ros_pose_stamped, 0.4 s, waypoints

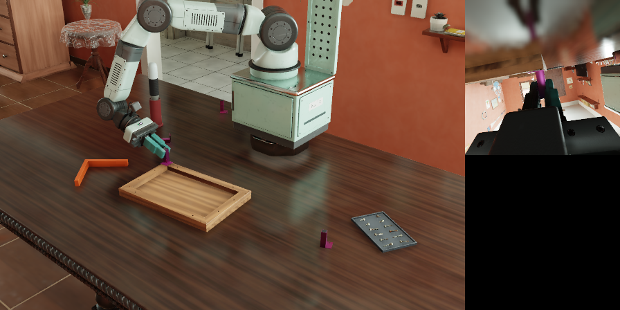R 365 -163 58, -9 90 -42, -100 -10 1, 12. Camera 1365 983 815, -67 -58 -46, -65 76 0
pose: {position: {x: 0.3647, y: -0.1630, z: 0.0579}, orientation: {x: -0.621, y: 0.568, z: 0.403, w: 0.359}}
gripper: {position: 0.0119}

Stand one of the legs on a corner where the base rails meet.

pose: {position: {x: 0.3647, y: -0.1630, z: 0.0579}, orientation: {x: -0.621, y: 0.568, z: 0.403, w: 0.358}}
gripper: {position: 0.0219}
